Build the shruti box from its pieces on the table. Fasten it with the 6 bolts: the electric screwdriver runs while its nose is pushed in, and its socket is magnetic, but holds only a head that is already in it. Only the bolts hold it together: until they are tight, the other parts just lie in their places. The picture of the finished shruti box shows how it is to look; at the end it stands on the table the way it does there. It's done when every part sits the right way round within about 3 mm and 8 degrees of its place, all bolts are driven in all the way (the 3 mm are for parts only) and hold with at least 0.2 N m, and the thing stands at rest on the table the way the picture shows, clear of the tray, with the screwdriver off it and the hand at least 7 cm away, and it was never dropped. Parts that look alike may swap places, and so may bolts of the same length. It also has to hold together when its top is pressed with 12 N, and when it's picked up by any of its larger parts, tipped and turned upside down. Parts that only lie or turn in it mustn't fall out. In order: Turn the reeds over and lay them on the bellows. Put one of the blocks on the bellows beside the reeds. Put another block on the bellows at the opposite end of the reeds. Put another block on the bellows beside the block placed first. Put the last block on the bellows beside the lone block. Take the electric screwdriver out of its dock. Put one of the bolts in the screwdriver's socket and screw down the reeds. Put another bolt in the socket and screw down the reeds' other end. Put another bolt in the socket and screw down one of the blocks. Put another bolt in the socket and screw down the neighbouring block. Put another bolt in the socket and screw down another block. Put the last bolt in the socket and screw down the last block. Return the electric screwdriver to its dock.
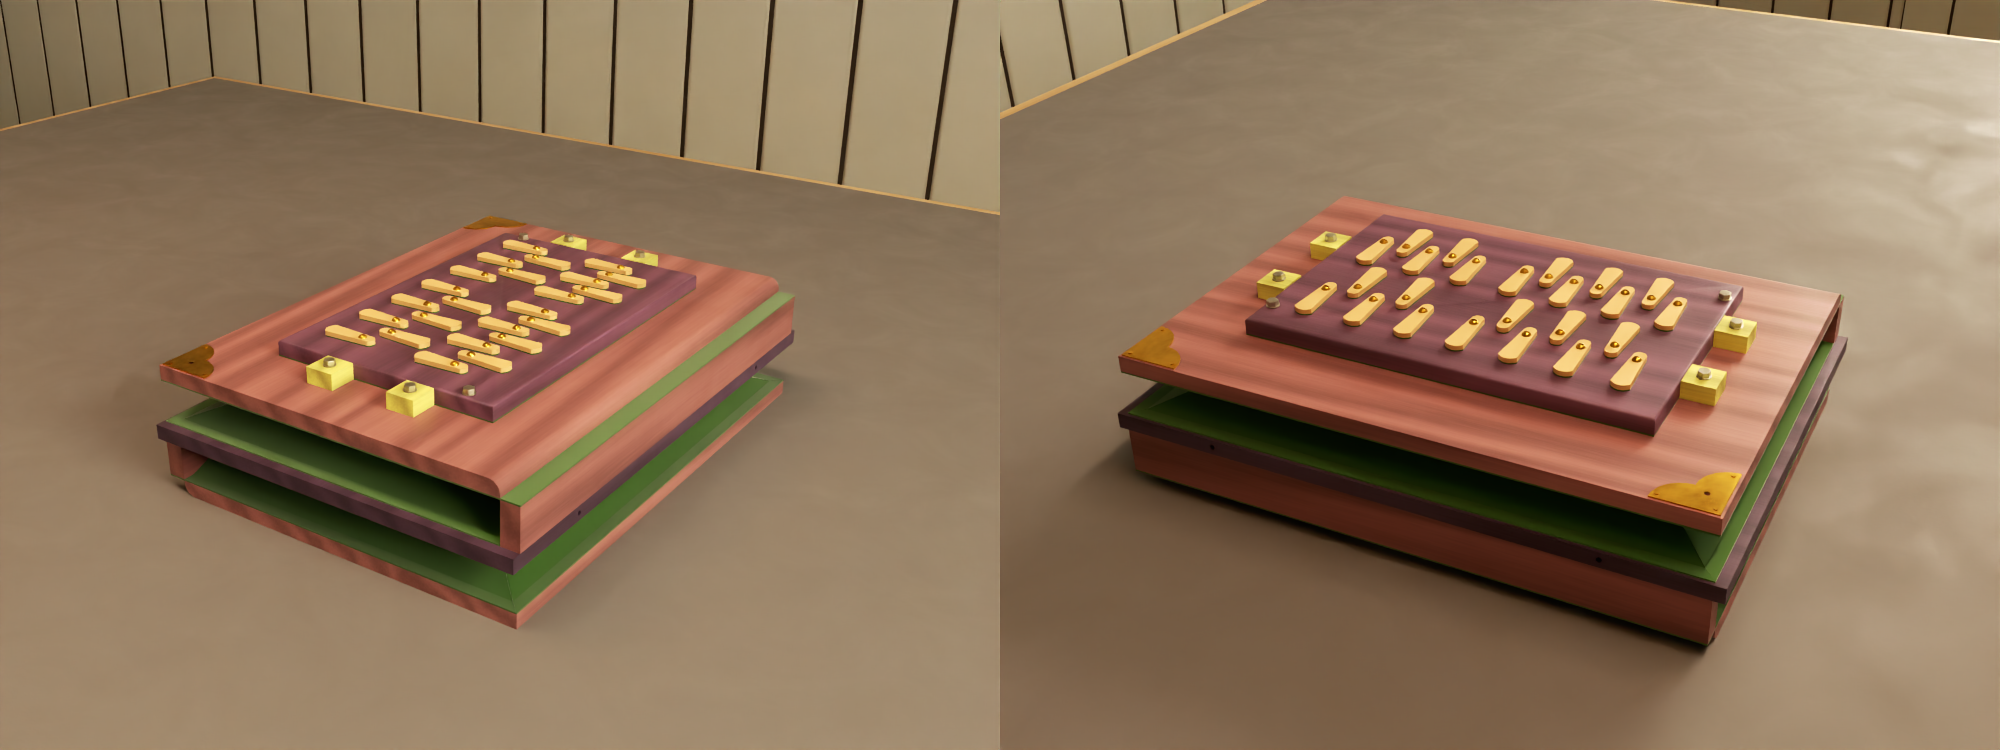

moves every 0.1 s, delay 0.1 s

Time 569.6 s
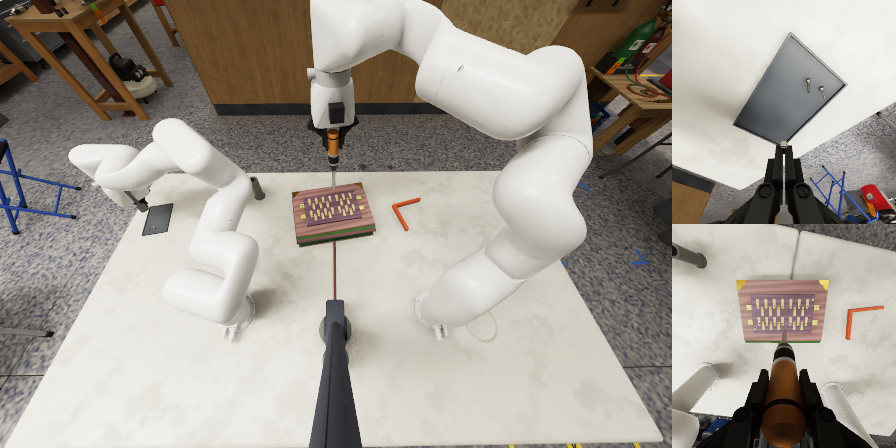C558 R497597375500600499598500519031e569556301 L310673382483598512429496430002e425602353

L538491500493536494500
L538491499494536494500e514484489
L539491500496536494500
L538491500497536494500
L537491500498536493500
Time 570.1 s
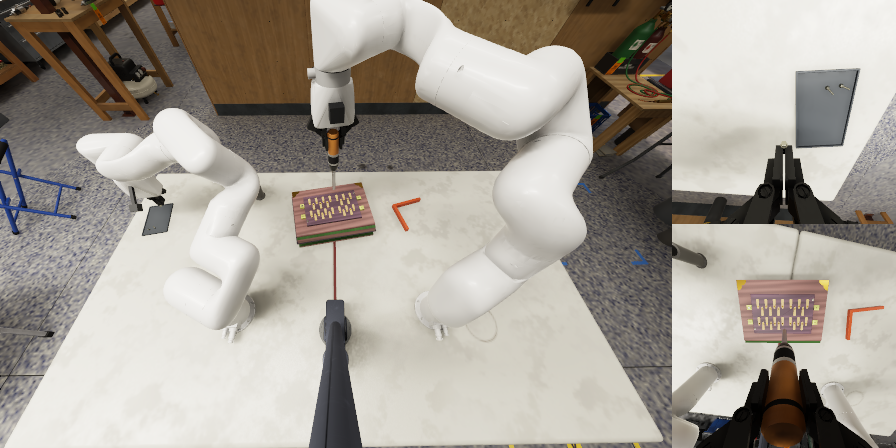C558 R497597375500600499598500519031e569556301 L331667381498600507400499490002e434593347

L538492499499536493500e510484486
L537491499500535493500
L539491500501536492500
L538491499502536492500
L538492499503535492500e506483482
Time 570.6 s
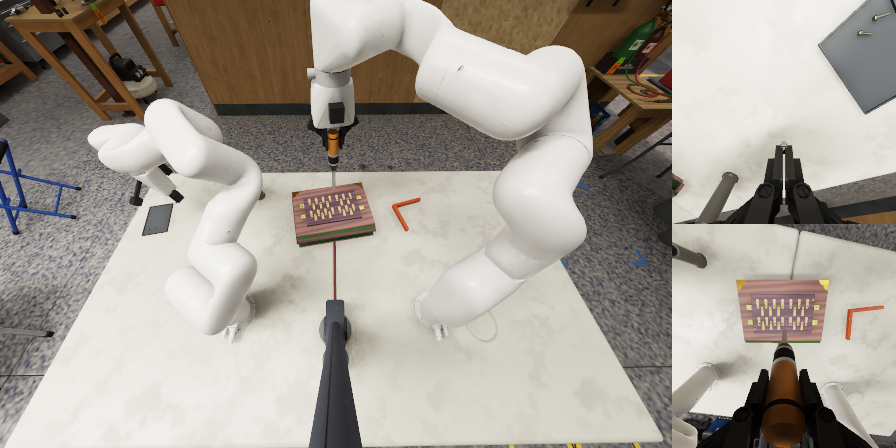C558 R497597375500600499598500519031e569556301 L351662381514599503417510555002e439583339

L538492499505535491500
L537493499506534491500
L537493499507534491500e501484481
L538493500507534491500
L538494499509534490500
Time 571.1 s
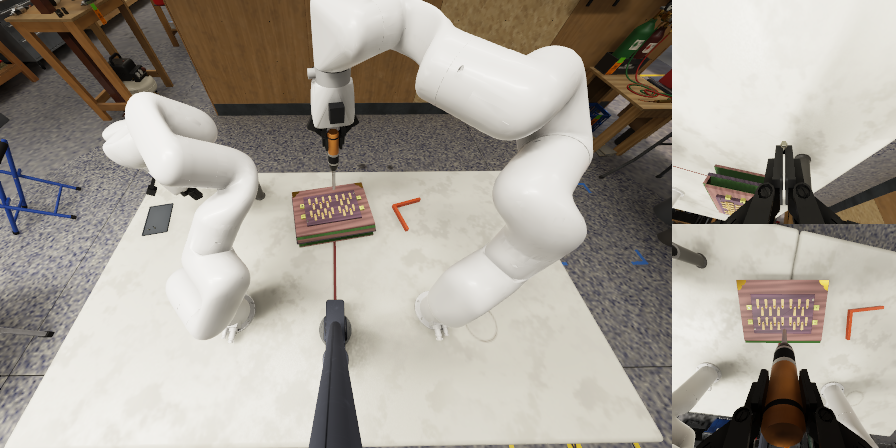C558 R497597375500600499598500519031e569556301 L372658381529596498470511595002e442573328

L537494500510533490500
L537495499510533490500
L537495499511532489500e493487482
L537496499513531489500
L537497499514531489500
